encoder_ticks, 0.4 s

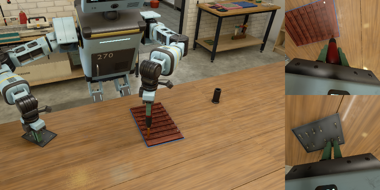R joints 67 79 -56 104 -103 77 -103, 419 -477 788, 0 0 -100, 79 61 0, 9. L joints 120 7 -90 63 -87 92 -64, 596 26 952, 0 0 -100, 87 -49 0, 30. Torso joints 400. Base. Camera 1350 -306 1604, -76 30 -57, 36 93 1
2805,2942,1414,3235,878,2925,873,9,3418,2128,1022,2761,1056,3090,1322,30,400,0,0,2048

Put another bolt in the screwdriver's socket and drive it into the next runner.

2806,2941,1414,3234,878,2927,873,10,3413,2130,1020,2763,1053,3085,1321,0,400,0,0,2048
